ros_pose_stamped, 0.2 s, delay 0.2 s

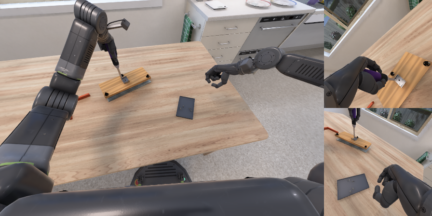R 481 -271 154, -13 28 -95, 87 49 2, 2, tips 17 35 106, 18 59 107, 6 43 74, -10 40 66, -22 39 60. L 645 211 212, -6 7 -100, -98 -20 5, 21, tips 23 -30 123, 24 -66 125, 5 -66 125, -10 -43 56, -22 -42 51. Base. Head -3 53. Camera 108 -6 555, 53 -3 -85, -6 -100 0
right_pose: {position: {x: 0.4814, y: -0.2706, z: 0.1543}, orientation: {x: -0.499, y: -0.852, z: -0.089, w: 0.130}}
right_gripper: {position: 0.0016}
right_thumb: {thumb_x: 0.0175, thumb_y: 0.0345, thumb_z: 0.1064}
right_index: {index_x: 0.0183, index_y: 0.0590, index_z: 0.1074}
right_middle: {middle_x: 0.0061, middle_y: 0.0433, middle_z: 0.0743}
right_ring: {ring_x: -0.0096, ring_y: 0.0404, ring_z: 0.0664}
right_little: {little_x: -0.0216, little_y: 0.0394, little_z: 0.0599}
left_pose: {position: {x: 0.6453, y: 0.2112, z: 0.2118}, orientation: {x: -0.773, y: 0.632, z: 0.046, w: 0.006}}
left_gripper: {position: 0.0208}
left_thumb: {thumb_x: 0.0233, thumb_y: -0.0298, thumb_z: 0.1229}
left_index: {index_x: 0.0240, index_y: -0.0656, index_z: 0.1253}
left_middle: {middle_x: 0.0050, middle_y: -0.0656, middle_z: 0.1249}
left_ring: {ring_x: -0.0103, ring_y: -0.0430, ring_z: 0.0558}
left_little: {little_x: -0.0220, little_y: -0.0420, little_z: 0.0505}
base: {forward: 0.0000, left: 0.0000, turn_left: 0.000}
head: {pan: -0.059, tilt: 0.922}

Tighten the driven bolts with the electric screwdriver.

right_pose: {position: {x: 0.4819, y: -0.2704, z: 0.1544}, orientation: {x: -0.500, y: -0.852, z: -0.089, w: 0.130}}
right_gripper: {position: 0.0012}
right_thumb: {thumb_x: 0.0175, thumb_y: 0.0346, thumb_z: 0.1064}
right_index: {index_x: 0.0181, index_y: 0.0591, index_z: 0.1073}
right_middle: {middle_x: 0.0061, middle_y: 0.0432, middle_z: 0.0743}
right_ring: {ring_x: -0.0097, ring_y: 0.0402, ring_z: 0.0657}
right_little: {little_x: -0.0215, little_y: 0.0394, little_z: 0.0595}
left_pose: {position: {x: 0.6444, y: 0.2114, z: 0.2218}, orientation: {x: -0.773, y: 0.632, z: 0.050, w: 0.001}}
left_gripper: {position: 0.0062}
left_thumb: {thumb_x: 0.0223, thumb_y: -0.0514, thumb_z: 0.1146}
left_index: {index_x: 0.0220, index_y: -0.0536, index_z: 0.1213}
left_middle: {middle_x: 0.0056, middle_y: -0.0581, middle_z: 0.1222}
left_ring: {ring_x: -0.0104, ring_y: -0.0425, ring_z: 0.0562}
left_little: {little_x: -0.0213, little_y: -0.0413, little_z: 0.0512}
